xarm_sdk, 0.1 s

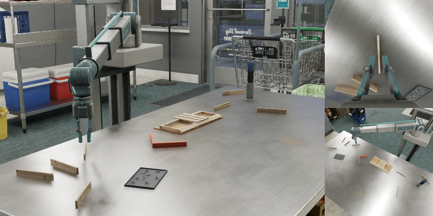R 505 -758 61, 0 0 -100, 72 70 0, 17. Base. Camera 1688 -1865 578, -58 78 -25, 80 59 -1
arm.set_servo_cartesian([504.8, -758.1, 61.0, -179.8, 0.2, 134.2])
arm.set_gripper_position(154)
base.move(0.0, 0.0, 0.0)

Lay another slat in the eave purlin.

arm.set_servo_cartesian([510.1, -765.4, 48.0, -179.8, 0.2, 134.2])
